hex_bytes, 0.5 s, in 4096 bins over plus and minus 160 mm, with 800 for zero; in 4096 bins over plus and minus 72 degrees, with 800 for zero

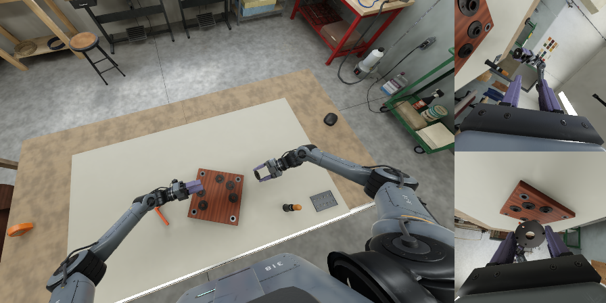R 177 848 189, -76 60 -24, 48 28 -83, 60. L -142 787 120, 95 1 31, -13 -90 42, 37. Base. Camera 1022, 0 93 36, 100 0 0

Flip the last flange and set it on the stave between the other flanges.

40C591B6387B64D8AD6B47FD81190F8008008009B4800800800
